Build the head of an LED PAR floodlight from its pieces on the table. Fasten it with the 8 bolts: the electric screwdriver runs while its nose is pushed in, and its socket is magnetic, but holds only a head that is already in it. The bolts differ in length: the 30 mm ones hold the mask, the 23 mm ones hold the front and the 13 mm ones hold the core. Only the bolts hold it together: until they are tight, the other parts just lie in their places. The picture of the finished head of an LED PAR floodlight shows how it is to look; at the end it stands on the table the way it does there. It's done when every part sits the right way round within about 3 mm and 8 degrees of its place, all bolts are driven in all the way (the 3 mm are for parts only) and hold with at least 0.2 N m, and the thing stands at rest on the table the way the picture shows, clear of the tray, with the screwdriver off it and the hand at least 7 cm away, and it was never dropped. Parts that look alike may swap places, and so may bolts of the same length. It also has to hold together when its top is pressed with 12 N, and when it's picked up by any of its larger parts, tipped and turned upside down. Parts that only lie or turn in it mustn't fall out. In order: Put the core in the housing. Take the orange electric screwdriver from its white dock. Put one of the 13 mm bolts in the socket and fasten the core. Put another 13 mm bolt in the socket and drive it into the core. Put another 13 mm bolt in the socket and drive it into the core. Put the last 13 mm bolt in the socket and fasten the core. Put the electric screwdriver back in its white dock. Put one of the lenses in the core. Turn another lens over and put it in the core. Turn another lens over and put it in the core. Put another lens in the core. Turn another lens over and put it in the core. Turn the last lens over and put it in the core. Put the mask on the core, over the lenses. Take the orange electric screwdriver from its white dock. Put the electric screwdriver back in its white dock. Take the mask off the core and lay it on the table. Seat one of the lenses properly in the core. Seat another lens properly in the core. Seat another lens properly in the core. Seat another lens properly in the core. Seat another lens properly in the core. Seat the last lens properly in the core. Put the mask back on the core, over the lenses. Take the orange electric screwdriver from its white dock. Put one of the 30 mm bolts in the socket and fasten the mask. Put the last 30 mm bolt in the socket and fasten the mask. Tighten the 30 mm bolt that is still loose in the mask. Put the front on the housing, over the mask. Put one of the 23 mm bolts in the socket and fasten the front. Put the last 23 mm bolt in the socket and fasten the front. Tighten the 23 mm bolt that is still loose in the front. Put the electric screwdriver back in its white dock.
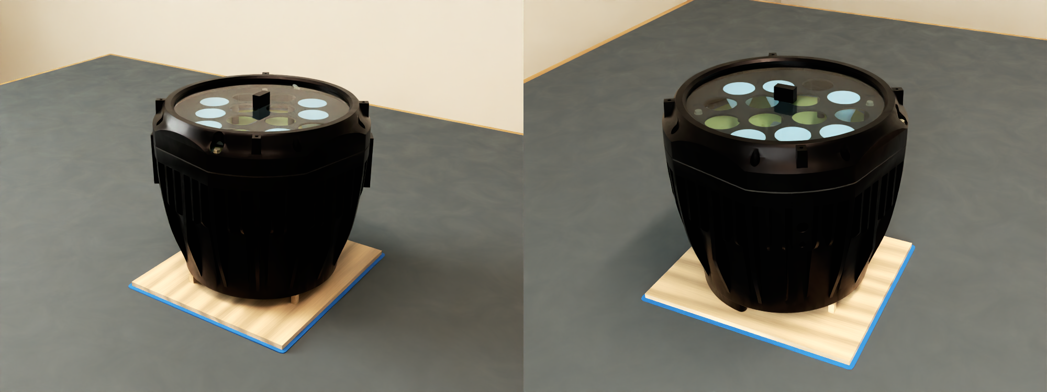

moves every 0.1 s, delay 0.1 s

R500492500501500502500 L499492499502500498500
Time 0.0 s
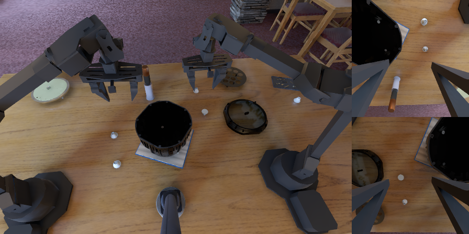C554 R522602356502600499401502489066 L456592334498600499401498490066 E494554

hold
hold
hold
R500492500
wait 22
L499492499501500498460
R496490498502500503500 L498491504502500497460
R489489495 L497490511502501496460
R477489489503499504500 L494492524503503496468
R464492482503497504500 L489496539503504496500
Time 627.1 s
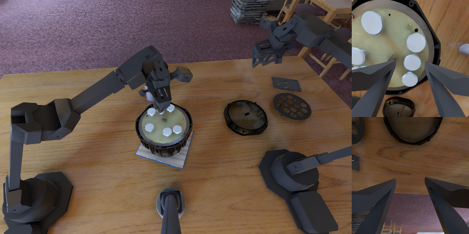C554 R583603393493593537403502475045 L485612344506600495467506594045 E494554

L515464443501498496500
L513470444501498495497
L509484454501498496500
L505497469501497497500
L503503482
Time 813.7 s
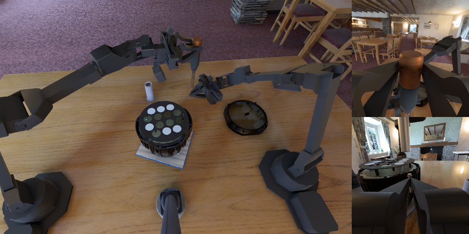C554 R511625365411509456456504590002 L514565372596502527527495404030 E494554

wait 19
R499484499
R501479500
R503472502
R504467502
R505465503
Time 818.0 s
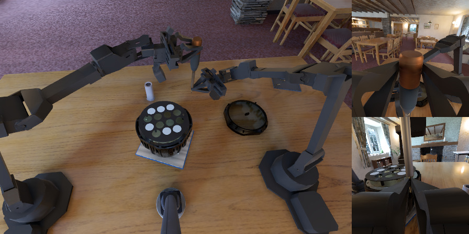C554 R513616365411510456457507590002 L514565372596502527527495404030 E494554

R494477497 L496479496503500497500
R494476496 L497482496502500497500
R494477496 L498485496502500498500
R496481497
R499486498
R501486498
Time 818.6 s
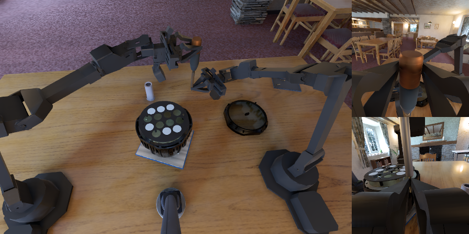C554 R512616366410511457458507590002 L514565372596502527527495404030 E494554

R503484498
R504483498 L498485496
R505481499
R506481501
R506482502
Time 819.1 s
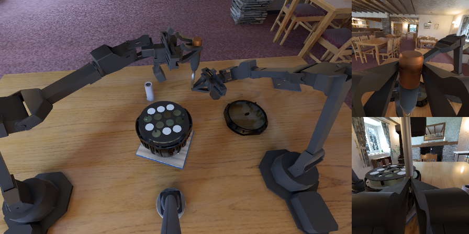C554 R513616365411510456456506590002 L515565372596502526526495404030 E494554

R506482503
R505481503
R502480503
R499479502
R498478502
R496478501
hold
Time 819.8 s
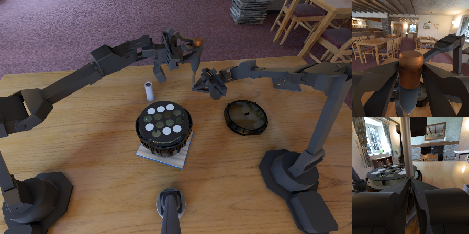C554 R513616365411510456456506590002 L515565371596502526526495404030 E494554

L496485499
R497477500
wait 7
R497477500504500505509
R499476501
R500475502
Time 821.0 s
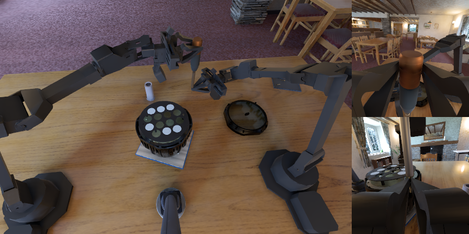C554 R513616365411511456457507590002 L515565372596502527527495404030 E494554

R500474502
R501473502
R501472502
R501471502
hold
R501472502504500505509
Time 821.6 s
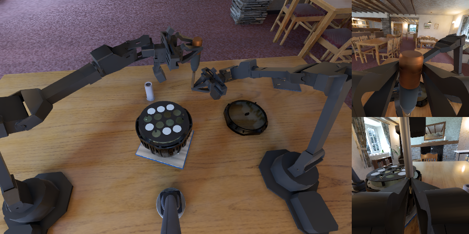C554 R513616365411510456456507590003 L515565372596502527527495404030 E494554

hold
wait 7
L497487498
R500472502505501505500 L498494499501500499500
R500468502505501506500 L500502501500500501500
R500464502505501507500 L502510502499500502500
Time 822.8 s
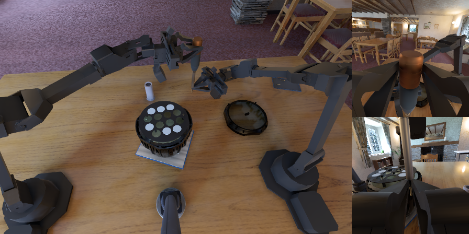C554 R513615365411510456456507590003 L515565372596502526527495404030 E494554

R500461502506501508500 L503519504499500504500
R500457502506501509500 L504526505498500505500
R500454501 L505531505498501506500
R500452501506501510500 L505531505
hold
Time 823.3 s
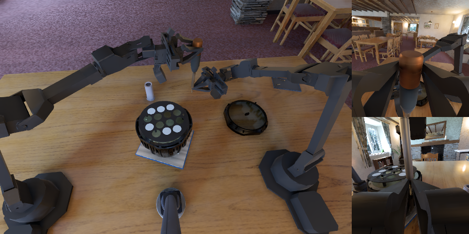C554 R513615365411511455456508589003 L515566372596503526527494404030 E494554

R499491501502500502500 L496482497502500497500
hold
R499490500
hold
hold
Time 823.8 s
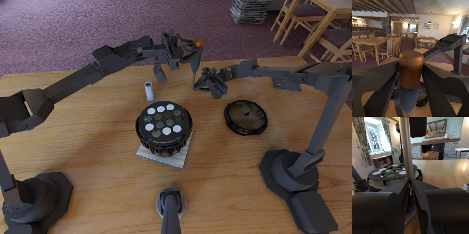C554 R514616365412512455456508589003 L515566372596502526526494404030 E494554

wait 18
R499488501501501503515
R499488501501501503505
L496482497
L496478497
R499490501 L497476497502500497500
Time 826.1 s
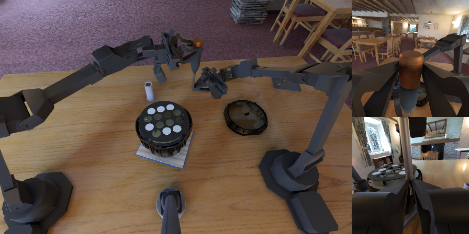C554 R514616365411512455456508589005 L515566372596502526526494404030 E494554

R500493501
R501496501
R503499501 L497477497
R505501502 L497476497
R509501505
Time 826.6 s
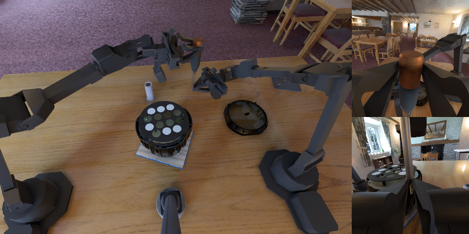C554 R513616365411512455456507590005 L515565372596503526526494404030 E494554

R514496509501500502500 L496476497
R518489512502500502500
R521484513503500502500
R521483514
R519482513 L492474495503500496500
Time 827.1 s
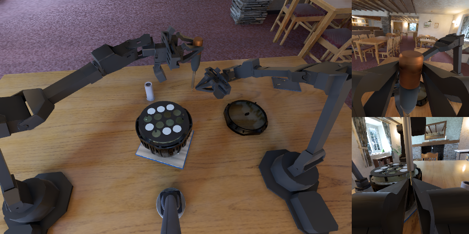C554 R518617367411511455456507589005 L515565372597503526526494404030 E494554

R516482511 L484468491504501496500
R512483508 L473464483504504496500
L461459475504507497500
L450453466504510496500
L442454458504512497500
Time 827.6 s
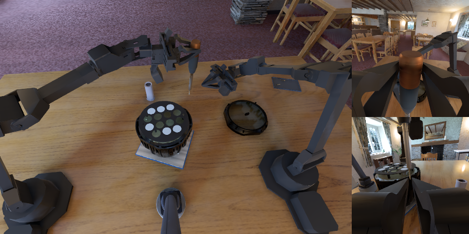C554 R524616370411511455456508589005 L512565369597505522522494403030 E494554

L439458451504514496500
L439462446504515496500
L439466441504515495500
L437469436504516494500
L439473436504515493500
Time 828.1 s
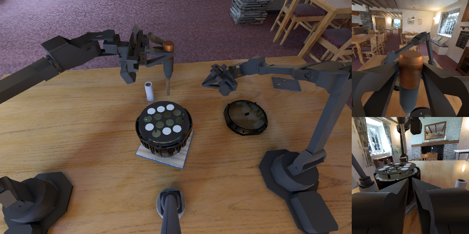C554 R524615370411511455456508589005 L492558353600505504504496400030 E494554

L445479441504514493500
L455486453503510494500
L467494466503507494500
L478497478
L486498487
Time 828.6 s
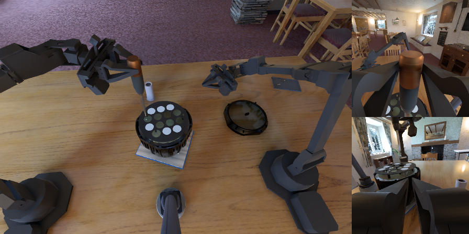C554 R524615370411511455456508589005 L474557334599502486486498401030 E494554

L490496493
L492493495502500496500
hold
hold
hold
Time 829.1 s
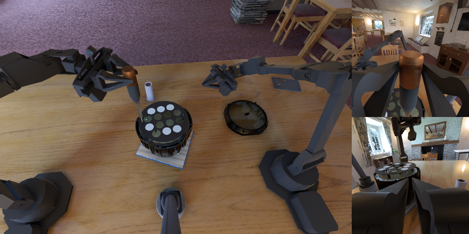C554 R524615370411511455456507589005 L471562332599501484484498401030 E494554

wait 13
L495486497
L495489498
L495492498
L495495499
L495494499
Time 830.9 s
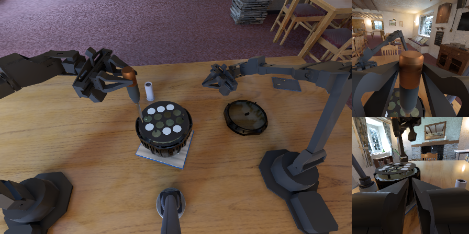C554 R524615371411511455456507589005 L471562332599501484484499401030 E494554

L496492499
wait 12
L497489499
L499490499501500497500
L501491499501501498500
L503492499
L503493499500501498500
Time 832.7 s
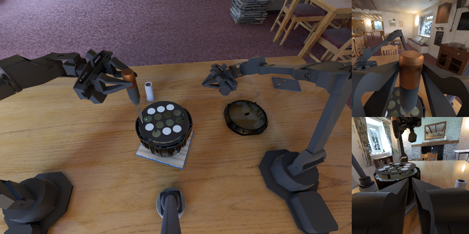C554 R524615371411511455456507589005 L471564332599501484484499401030 E494554

L501491500501500498500
L499489502501499497500
L498489502
L498489503
L499489501
L500489498501500497500
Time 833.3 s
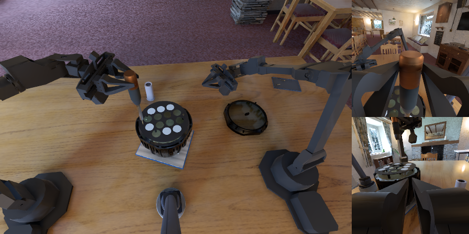C554 R524615371411511455456507589005 L471565333599501484484498401030 E494554

L501488496
L502488496
L501488498
L499488500501500497500
L498488502
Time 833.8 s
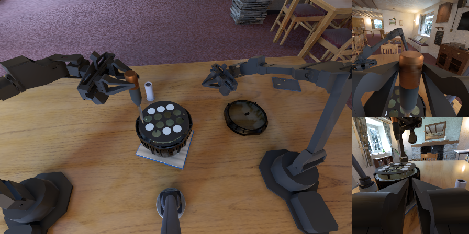C554 R524615371411511455456507589005 L472566333599501484484498401030 E494554

L497488503501499497500
L498488501
L500487498502500497500
L501487496
L501487496501501497500
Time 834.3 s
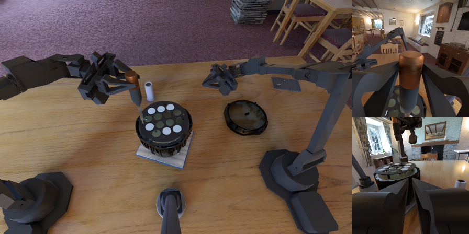C554 R524615371411511455456507589005 L472566333599501484484497401030 E494554

L500488498
L499489501501500497500
L499489502
L498489503501499498500
hold
hold
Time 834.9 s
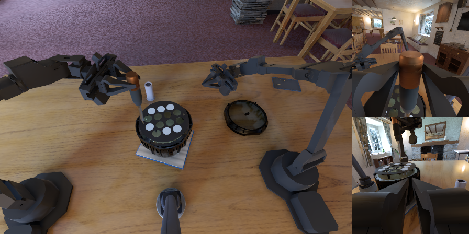C554 R524615371411511455456507589005 L472567333599502484484497401030 E494554

L498487502
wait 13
L499488500
L500491498
L500495497
L500499497
L500501496
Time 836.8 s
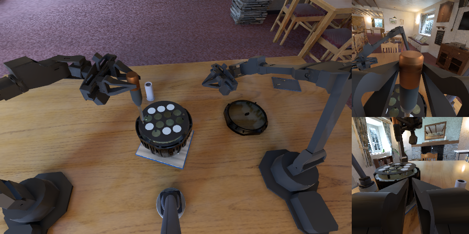C554 R524615371411511455456507589005 L472568334599502485485497401030 E494554

L500502496
L501500497
L501498497
hold
hold
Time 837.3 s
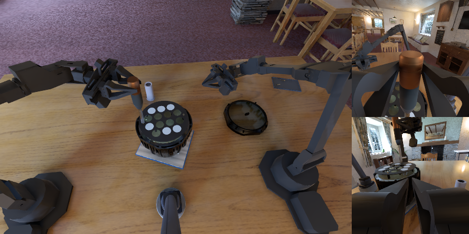C554 R524615371411511455456507589005 L472571334599502485485497401030 E494554

hold
hold
hold
hold
hold
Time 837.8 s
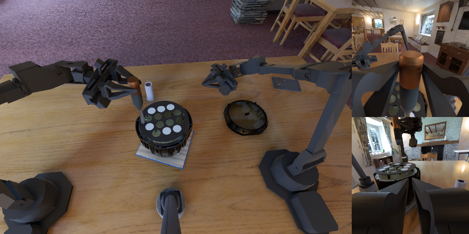C554 R524615371411511455456507589005 L472571334599502485485497401030 E494554

hold
hold
hold
hold
hold
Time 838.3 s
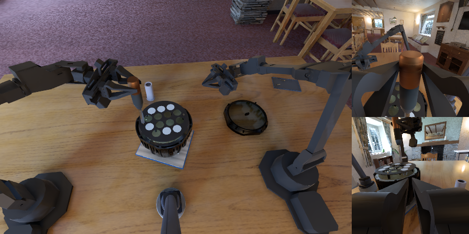C554 R524615371411511455456507589005 L472571334599502485485497401030 E494554

L501491499
L500490502
L499489501
L496488499
L496488496
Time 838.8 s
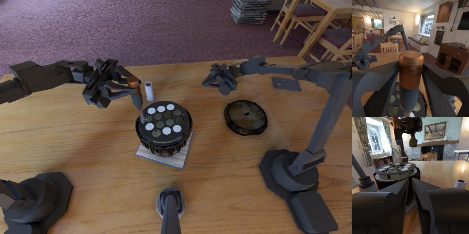C554 R524615371411511455456507589005 L472571334599502484485497401030 E494554

L497487494
L498487493
L499487493
L501487494
L503487496
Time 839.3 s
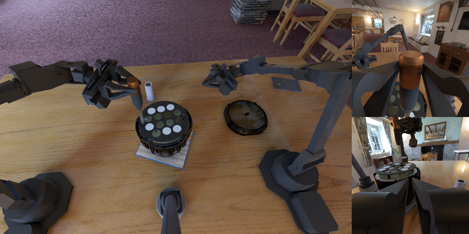C554 R524615371411511455456507589005 L472571334599502485485496401030 E494554

L504487498
hold
L503487499
L502487501
L501487502
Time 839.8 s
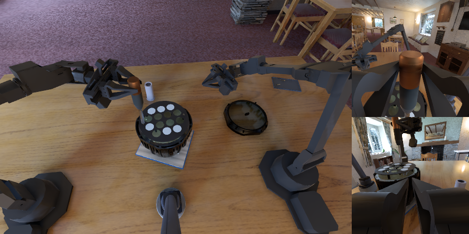C554 R524615371411511455456507589005 L472571334599502485485496401030 E494554

L500487502
L498487501
L496487498
L496487495
L497487493
